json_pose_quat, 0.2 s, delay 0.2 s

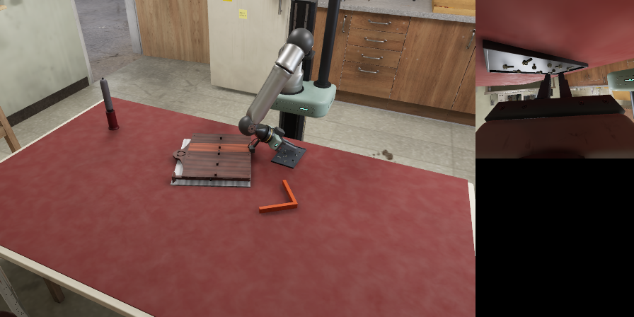R 465 154 787, -49 67 -56, -81 -59 0, 15. Base. Camera 1688 443 1616, -75 -32 -58, -40 92 0
{"arm": {"position": [0.465, 0.154, 0.787], "rotation": [0.210, -0.788, 0.399, 0.419], "gripper": 0.015}, "base": [0.000, 0.000, 0.000]}

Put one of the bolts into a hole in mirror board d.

{"arm": {"position": [0.466, 0.154, 0.780], "rotation": [0.208, -0.790, 0.396, 0.420]}}
